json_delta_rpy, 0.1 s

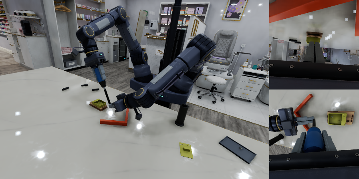R 528 -165 946, 2 43 -90, -5 -90 -43, 37. L 532 -89 812, -5 -84 -53, 100 -6 -1, 1. Base. Camera 979 290 1192, -79 -44 -43, -52 85 8

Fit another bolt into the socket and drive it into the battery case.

{"right": {"position": {"x": 0.0, "y": 0.1, "z": 0.3}, "grip": 0.00}, "left": {"position": {"x": 0.3, "y": 0.3, "z": -0.2}, "rotation": {"roll": 0.2, "pitch": 0.0, "yaw": 0.0}, "grip": 0.07}}
